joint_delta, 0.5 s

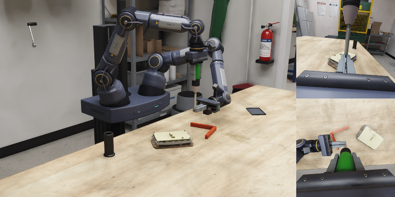R joints -31 38 -5 68 -16 82 29, 516 -38 274, 3 0 -100, 1 -100 0, 35. L joints 15 65 15 88 65 65 33, 514 -28 114, 0 -100 0, -100 0 0, 3. Torso joints 454. Base. Camera 1480 -1347 644, -67 69 -28, 72 70 0

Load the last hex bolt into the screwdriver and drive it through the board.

R501502500502501499501494 L500499502501503500499501 B500500500
